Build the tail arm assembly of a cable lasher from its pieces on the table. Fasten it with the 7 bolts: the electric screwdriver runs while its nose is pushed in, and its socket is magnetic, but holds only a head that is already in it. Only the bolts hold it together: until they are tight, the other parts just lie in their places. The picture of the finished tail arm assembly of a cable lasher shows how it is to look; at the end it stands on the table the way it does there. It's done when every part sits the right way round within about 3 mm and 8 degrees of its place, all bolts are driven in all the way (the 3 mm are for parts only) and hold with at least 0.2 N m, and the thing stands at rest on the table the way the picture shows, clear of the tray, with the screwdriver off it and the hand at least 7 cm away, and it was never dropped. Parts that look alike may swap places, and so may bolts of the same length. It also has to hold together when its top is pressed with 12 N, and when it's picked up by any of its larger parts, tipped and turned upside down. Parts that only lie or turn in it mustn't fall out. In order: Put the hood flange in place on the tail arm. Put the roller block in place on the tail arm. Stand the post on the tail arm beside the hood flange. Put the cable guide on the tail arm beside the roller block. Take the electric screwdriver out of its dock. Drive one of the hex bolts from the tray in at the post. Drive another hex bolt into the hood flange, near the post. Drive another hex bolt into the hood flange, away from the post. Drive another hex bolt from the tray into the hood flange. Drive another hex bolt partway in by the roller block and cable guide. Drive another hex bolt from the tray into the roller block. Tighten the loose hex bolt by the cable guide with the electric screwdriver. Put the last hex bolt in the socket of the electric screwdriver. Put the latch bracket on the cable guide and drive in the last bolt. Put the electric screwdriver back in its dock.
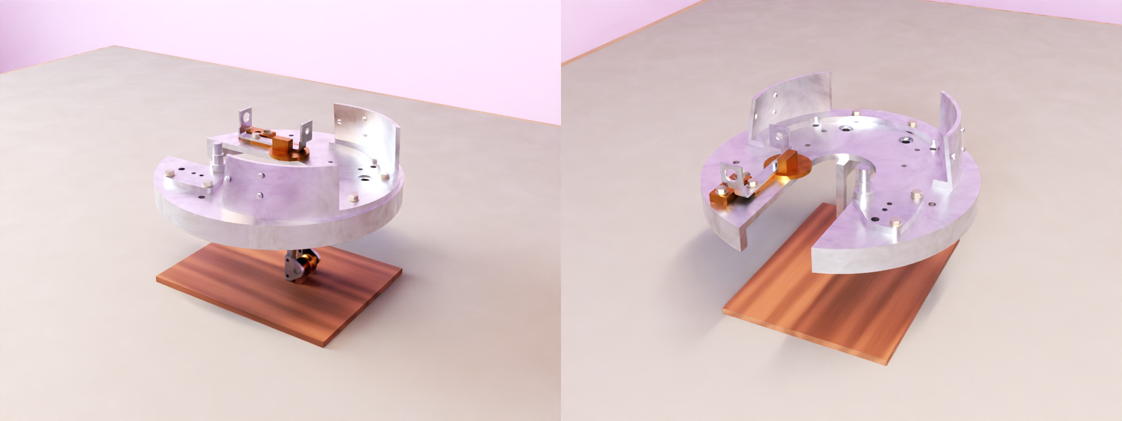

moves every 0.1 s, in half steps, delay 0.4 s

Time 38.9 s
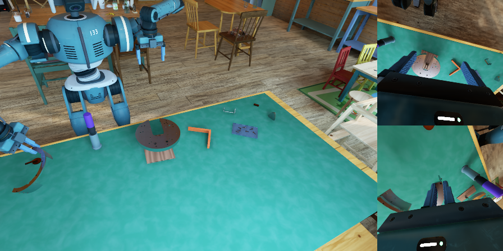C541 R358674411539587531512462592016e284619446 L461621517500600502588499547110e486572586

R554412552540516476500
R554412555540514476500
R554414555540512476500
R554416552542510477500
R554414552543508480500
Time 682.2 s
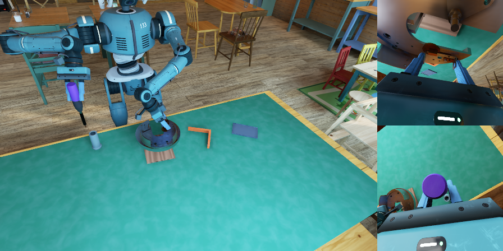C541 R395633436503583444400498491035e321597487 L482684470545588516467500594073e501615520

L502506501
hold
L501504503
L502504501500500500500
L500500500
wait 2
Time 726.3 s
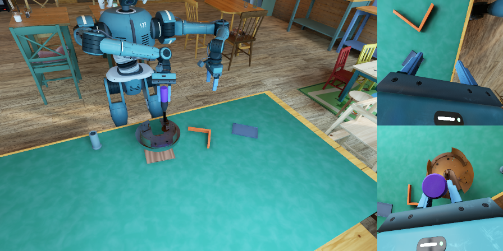C541 R480653471503582443400498492035e411588477 L539652518498600500468499595082e554603592

hold
Re503494504
hold
hold
hold
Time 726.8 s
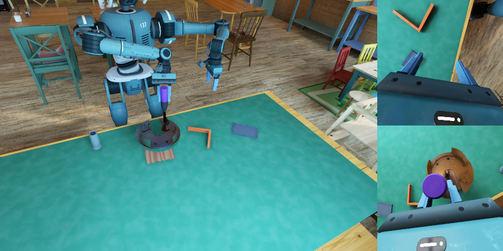C541 R480653471503582443400498492035e411588477 L539652518498600500468499595082e554603592

hold
hold
hold
hold
hold
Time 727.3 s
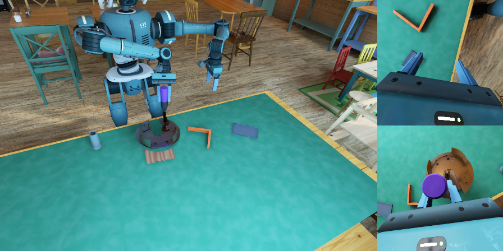C541 R480653471503582443400498492035e411587477 L539652518498600500468499595082e554603592

hold
hold
hold
hold
hold
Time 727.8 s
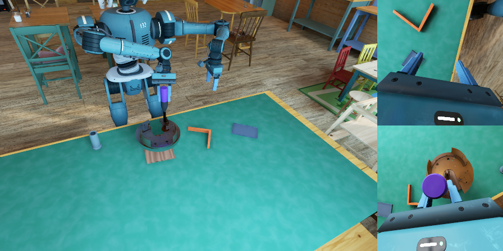C541 R480653471503582443400498492035e411587477 L539652518498600500468499595082e554603592

hold
hold
hold
hold
hold
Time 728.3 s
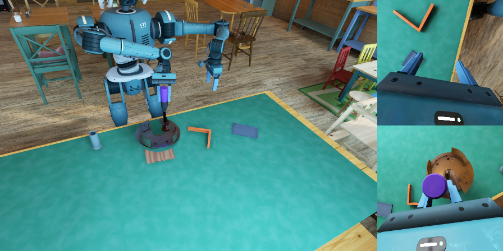C541 R480653471503582443400498492035e411587477 L539652518498600500468499595082e554603592

hold
hold
hold
hold
hold
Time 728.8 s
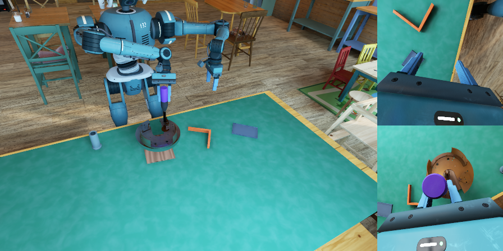C541 R480653471503582443400498492035e411587477 L539652518498600500468499595082e554603592

hold
hold
hold
hold
hold
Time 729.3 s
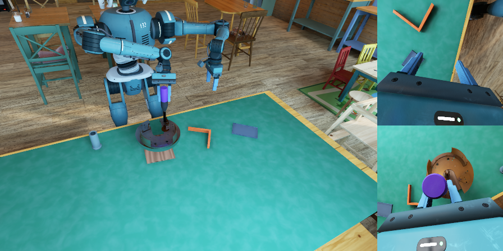C541 R480653471503582443400498492035e411587477 L539652518498600500468499595082e554603592

hold
hold
hold
hold
hold
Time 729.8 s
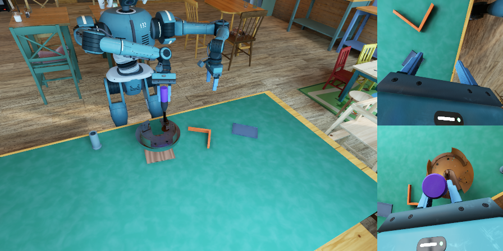C541 R480653471503582443400498492035e411587477 L539652518498600500468499595082e554603592

hold
hold
hold
hold
hold
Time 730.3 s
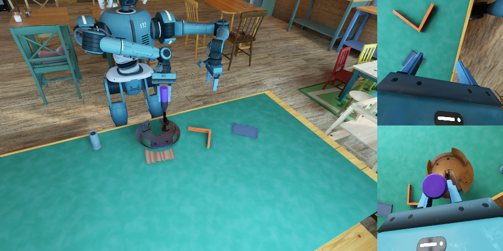C541 R480653471503582443400498492035e411587477 L539652518498600500468499595082e554603592

hold
hold
hold
hold
hold
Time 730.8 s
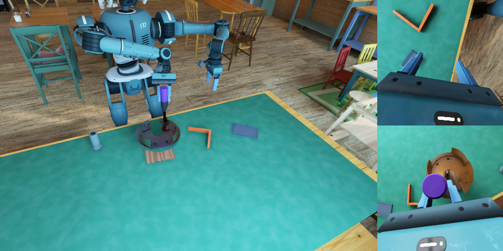C541 R480653471503582443400498492035e411587477 L539652518498600500468499595082e554603592

hold
hold
hold
hold
hold
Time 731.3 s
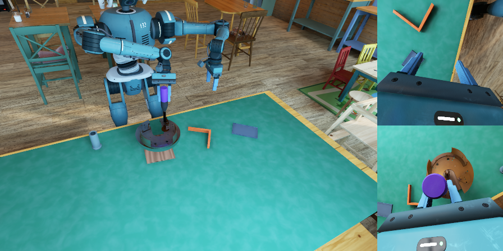C541 R480653471503582443400498492035e411587477 L539652518498600500468499595082e554603592

hold
hold
hold
hold
hold
